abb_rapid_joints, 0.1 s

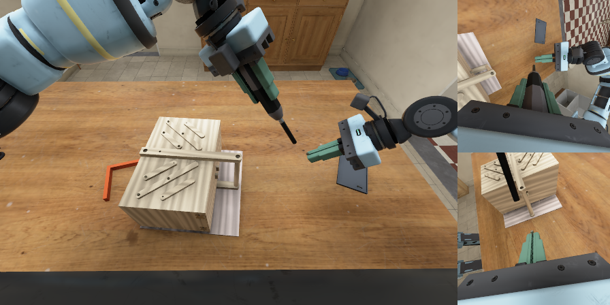R joints 112 70 -99 116 117 -46 135, 458 -211 208, 14 69 -71, 98 -22 -3, 2. L joints 117 16 -74 86 -68 77 38, 479 -67 371, -14 -58 -80, -49 -66 56, 29. Torso joints 437. Base. Camera 173 -1 582, 62 0 -78, -1 -100 0
T_ROB_R: MoveAbsJ [112.1,69.7,-98.7,115.6,117.1,-45.8,134.6], vmax, fine, tool0;
T_ROB_R: g_MoveTo 1.7;
T_ROB_L: MoveAbsJ [117.3,16.4,-73.7,85.6,-67.7,76.6,38.4], vmax, fine, tool0;
T_ROB_L: g_MoveTo 29.4;
Set_torso [436.9];
Set_base [0.0,0.0,0.0];

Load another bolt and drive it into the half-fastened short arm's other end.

T_ROB_R: MoveAbsJ [110.8,69.6,-96.9,116.9,120.4,-43.5,132.4], vmax, fine, tool0;
T_ROB_R: g_MoveTo 0.1;
T_ROB_L: MoveAbsJ [116.6,15.8,-74.1,86.0,-68.5,75.3,38.8], vmax, fine, tool0;
T_ROB_L: g_MoveTo 0.2;
